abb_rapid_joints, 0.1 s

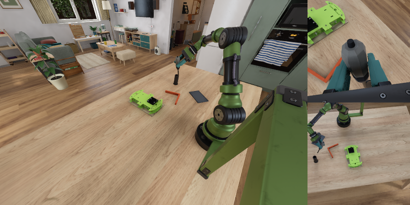R joints 42 31 -9 78 23 93 24, 440 -265 240, 54 44 -71, 80 -52 29, 36. Camera 37 439 553, 50 -54 -67, -73 -68 0
MoveAbsJ [42.4,31.0,-8.9,78.0,23.2,92.7,24.2], vmax, fine, tool0;
g_MoveTo 35.9;

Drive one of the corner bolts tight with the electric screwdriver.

MoveAbsJ [41.3,31.0,-6.3,76.4,12.9,97.6,14.5], vmax, fine, tool0;
g_MoveTo 0.0;
